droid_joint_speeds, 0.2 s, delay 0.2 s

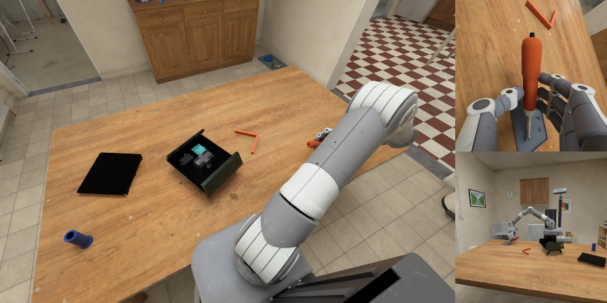R joints 70 52 -16 82 28 93 -124, 346 -541 82, 63 33 -71, 78 -33 53, 22, tips 0 -25 175, 30 21 177, 0 21 178, -30 21 178. Torso joints 672. Base. Camera 8 124 774, 56 -26 -79, -42 -91 0

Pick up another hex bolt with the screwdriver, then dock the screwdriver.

[0.04, 0.10, 0.01, -0.19, -0.04, 0.07, 0.03, 0.95, 0.000, 0.000, 0.000, 0.000, 0.000, 0.000, 0.000, 0.000, 0.000, 0.000, 0.000, 0.000, 0.000, 0.000, 0.000, 0.00]
